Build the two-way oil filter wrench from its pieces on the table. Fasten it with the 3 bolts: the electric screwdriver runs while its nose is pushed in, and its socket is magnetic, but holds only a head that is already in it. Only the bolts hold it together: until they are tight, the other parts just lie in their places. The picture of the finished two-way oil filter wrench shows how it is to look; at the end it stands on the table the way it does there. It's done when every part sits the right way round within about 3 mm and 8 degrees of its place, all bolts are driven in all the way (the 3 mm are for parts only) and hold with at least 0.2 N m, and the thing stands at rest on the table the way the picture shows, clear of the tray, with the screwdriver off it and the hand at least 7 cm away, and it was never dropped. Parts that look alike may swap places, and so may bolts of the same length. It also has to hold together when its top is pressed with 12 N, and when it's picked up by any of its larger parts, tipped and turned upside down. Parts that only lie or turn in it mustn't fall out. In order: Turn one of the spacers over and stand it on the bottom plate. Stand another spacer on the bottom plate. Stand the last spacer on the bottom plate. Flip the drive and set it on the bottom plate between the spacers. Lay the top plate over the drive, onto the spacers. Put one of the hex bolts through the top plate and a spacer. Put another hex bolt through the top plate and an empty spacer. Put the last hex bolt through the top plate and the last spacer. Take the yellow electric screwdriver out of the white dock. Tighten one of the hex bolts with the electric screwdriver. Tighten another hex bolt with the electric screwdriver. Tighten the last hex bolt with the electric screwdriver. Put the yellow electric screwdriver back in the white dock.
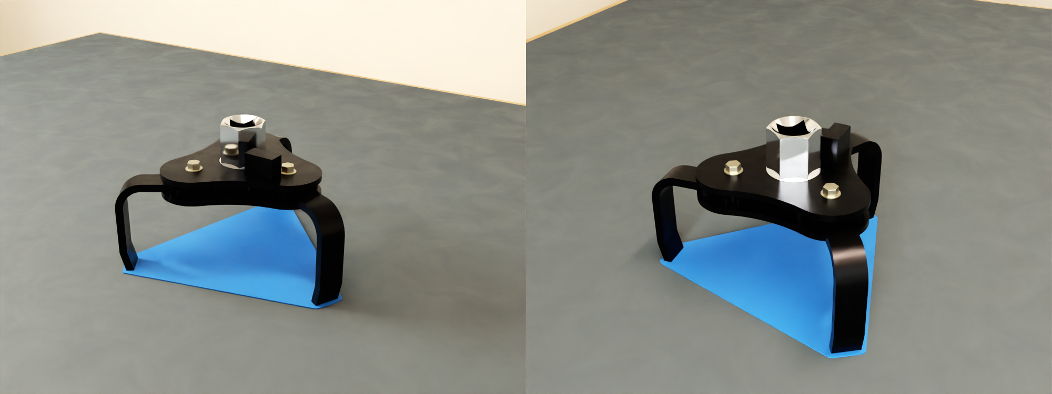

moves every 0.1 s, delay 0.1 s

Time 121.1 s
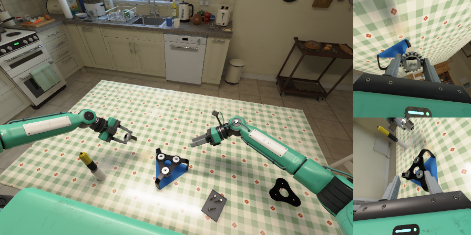C546 R519652359406533489514564576056e613620284 L448659370573568507539450577049e359583297 E514546

R478489522488502531500 L556475499515509482500
R478489519488501528500 L556476497515509483500
R477488517489500525500 L555475498516508483500
R479489512492499519500 L551476497516506484500e518532507
R480491506495499512500 L545478498514504485500
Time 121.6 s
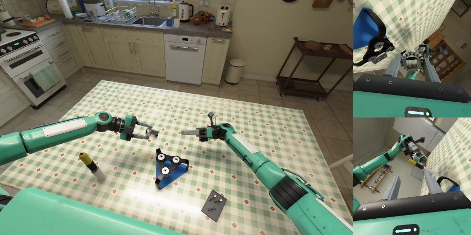C546 R508648370402482490480577560056e585627291 L477648370591540510529421554049e366598300 E514546

R486493502498500506500 L533483498510503489500
R491495499 L521489498506502494500
R496498498 L510493498504501497500
R499498498500500500500
hold
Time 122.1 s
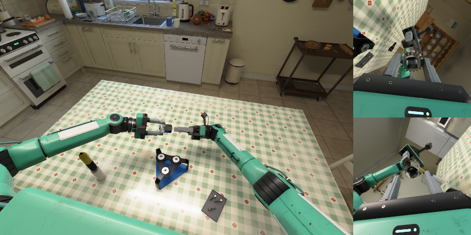C546 R502645371404474490473577558056e580627292 L489641370596526510520411541049e370605301 E514546

hold
hold
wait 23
R498498498
R495497497
R489495496500499500500
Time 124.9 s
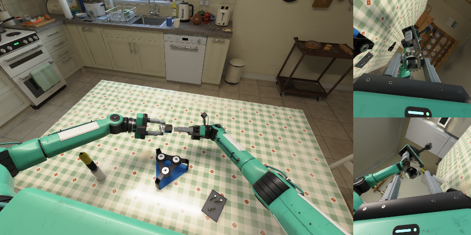C546 R502645371404474490473577558056e580627292 L489641370596526510520411541049e370605301 E514546

R484493495
R481492495
R481493495
R485494496
R490495497
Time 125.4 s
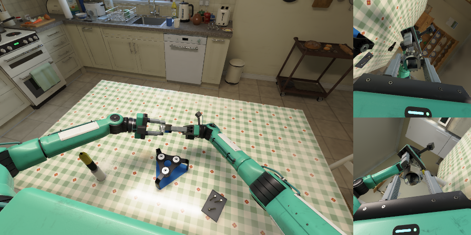C546 R493642370404474489472577558056e577628292 L489641370596526510520411541049e371605301 E514546

R496497497
R499498498
hold
R501498499501500500460
R501499498500500500460
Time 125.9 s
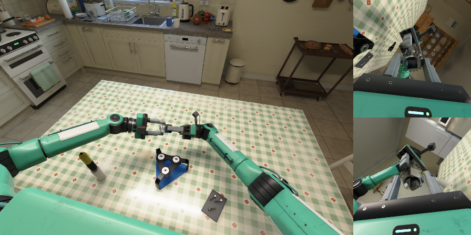C546 R491642370404474489472577558056e576628292 L489641370596526510520411541049e371605301 E514546

R501499498500500500460
R501499498500499500465
hold
hold
hold
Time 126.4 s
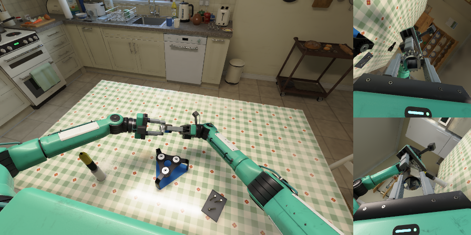C546 R491642370404474489472577558035e576628292 L489641370596526511520411541049e371605301 E514546

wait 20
L501498499500500500515
L501499499500500500513
hold
hold
hold
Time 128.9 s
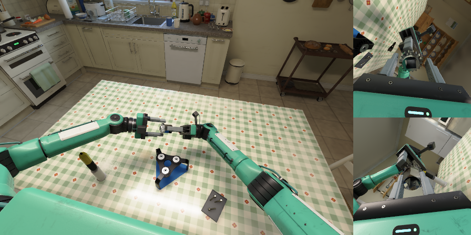C546 R491642370404474488472577557035e576628292 L489641370596526511520411541062e371605301 E514546

R502498499 L498498498
R505499499501501500500 L496497497
R509501498503501497500 L489496496
R513505496505501494500 L480494495502501501500
R513509493509501488500 L471493492505502505500
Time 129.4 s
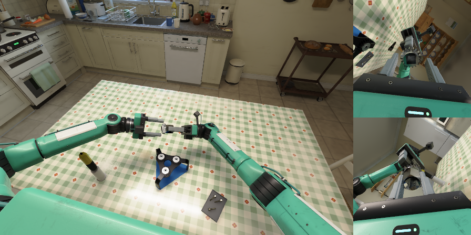C546 R494644369403479489477576561035e580628292 L484640369596526510520411540062e368602298 E514546

R508512489514501482500 L465493488508503509490
R502512487518500478500 L461493484512505514500e476461488
R498513485520499476500 L458495480516508518500
R497513484520497475500 L456495478519511522500
R497513484520496475500 L455496477519513523500
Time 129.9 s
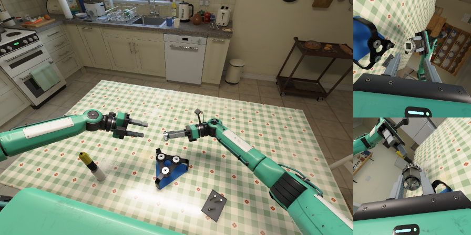C546 R495651363403522488503558582035e596623291 L463638361587549509547413515052e355582291 E514546

R497512485519494475500 L455496477518515523500
R498512485518492475500 L454497477517516523500
R499512485517491475500 L454496478516518523500
R499511485517489475500 L454494478515519523500
R500511485516488474500 L454494478513520523500
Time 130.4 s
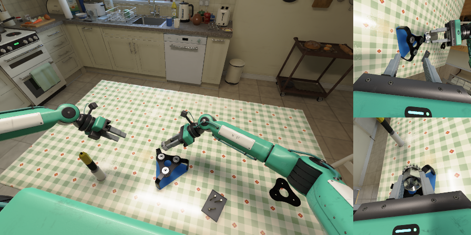C546 R493659356426566490509525596035e603608299 L439636350563578506576441473052e348560280 E514546

R500510485514487474500 L455495477512521523500
R500510485513486474500 L454496477510523523500
R501509486511485474500 L453497478508524523500
R501510486509485474500 L453498478506524522500
R501512487508486476500 L453499477504524522500
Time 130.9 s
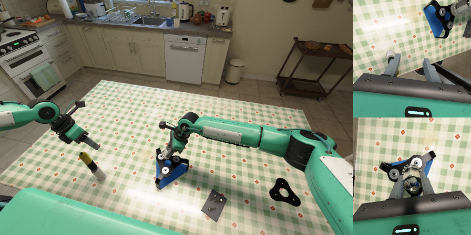C546 R493665349467594494489503599035e593591312 L415635339529596503573480434052e347542270 E514546

R501512489506488480500 L455499477502523521500
R502512492504491486500 L460498480501521519500
R502509495502495492500 L471498485500517514500
R501506497 L482499490499511509500
R501502498 L491499494499505505500
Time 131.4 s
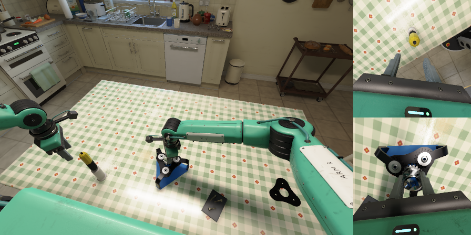C546 R493671346489599497476500597035e582588315 L397634331502600500550499413052e349532265 E514546

L497499497
R500498499500500500500
R500498499
hold
hold
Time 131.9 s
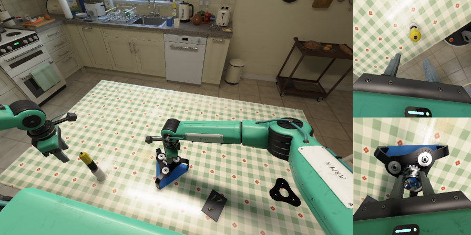C546 R493672346489599497476500597035e582588315 L396635330500600499549499413052e349532265 E514546

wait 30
R500499498
R499501497500502500500
R499502497500504500500
R499502498500505500500
R499501498499505500500
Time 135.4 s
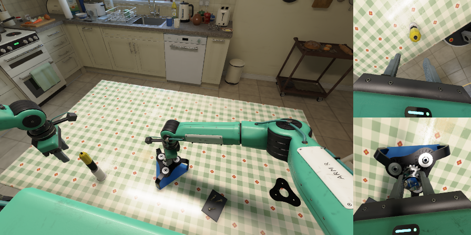C546 R493673345489599497481501598035e581589315 L396635330500600499549499413052e349532265 E514546

R500501498
R500501498500499500500
R501502499501492500500
R501502500502486501500
R502502500502489501500
